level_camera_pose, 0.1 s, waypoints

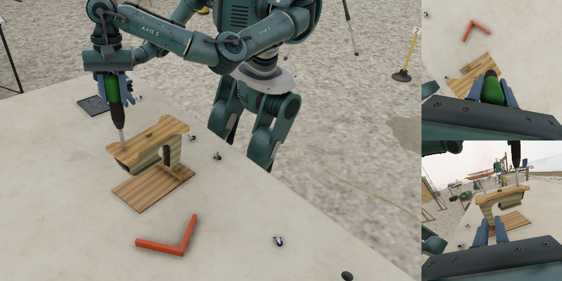R -273 618 1049, 60 14 -79, -79 0 -61, 15. L -237 448 783, 0 99 -13, -100 -1 -4, 34. Base. Camera 800, 0 60 80, 100 0 0
R432655512560514421421500439015 L441612446500599487400499496034 B500500500

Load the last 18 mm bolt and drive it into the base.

L442612447501599486400500495000
